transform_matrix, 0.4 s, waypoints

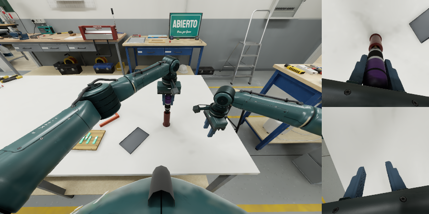R 440 -229 121, 0 0 -100, 100 9 0, 40. L 577 -37 184, 2 0 -100, 1 100 0, 32. Base. Head 0 42. Camera 113 0 570, 74 0 -67, 0 -100 0
right matrix: -0.086 0.996 -0.003 0.440 0.996 0.086 0.003 -0.229 0.003 -0.002 -1.000 0.121; gripper: 0.040
left matrix: -1.000 0.005 0.020 0.577 0.005 1.000 0.005 -0.037 -0.020 0.005 -1.000 0.184; gripper: 0.032
base: 0.000 0.000 0.000
head: 0.003 0.733

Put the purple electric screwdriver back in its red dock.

right matrix: -0.088 0.996 0.002 0.439 0.996 0.088 0.007 -0.229 0.007 0.003 -1.000 0.121
left matrix: -1.000 0.011 0.022 0.577 0.011 1.000 0.005 -0.036 -0.022 0.005 -1.000 0.180; gripper: 0.000
